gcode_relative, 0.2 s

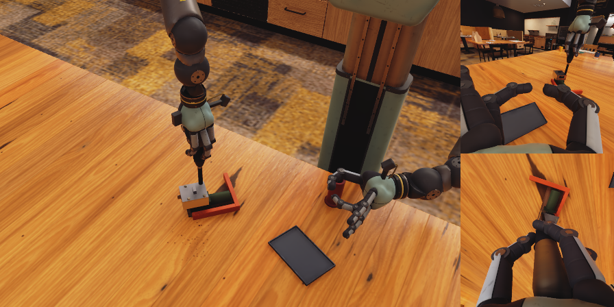R 502 -257 953, 0 -2 -100, 36 93 -2, 25, tips 0 -9 144, 23 2 146, 0 34 146, -23 -1 145. L 451 88 944, 64 -77 0, -77 -64 0, 15, tips 0 18 129, 23 -103 129, 0 -15 131, -23 -102 129. Base. Camera 1121 245 1679, -61 -39 -69, -54 84 0

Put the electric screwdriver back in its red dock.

T1 G91 G1 X-0.5 Y-0.4 Z5.2 A0.0 B0.0 C0.0 S10.5
T2 G91 G1 X0.0 Y0.0 Z0.0 A0.0 B0.0 C0.0 S15.6
